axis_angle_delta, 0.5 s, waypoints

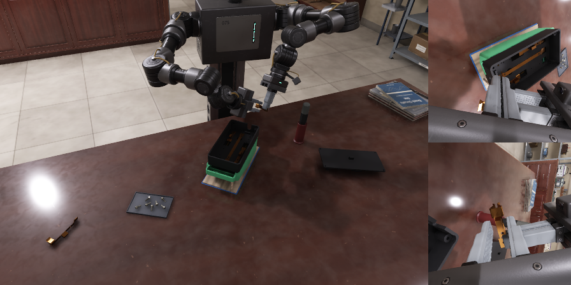R 535 -15 197, -32 81 -50, -34 39 85, 22. L 553 14 204, 35 -39 -85, 32 -80 50, 1. Base. Camera 1580 -403 922, -75 15 -64, 19 98 0

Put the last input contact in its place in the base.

right position: 0.0 0.0 0.0; rotation: 0.58 -0.44 -0.69 0.1; gripper: 0.0
left position: 0.0 0.0 0.0; rotation: -0.36 0.57 0.74 1.0; gripper: 0.0
base: 0.0 0.0 0.0
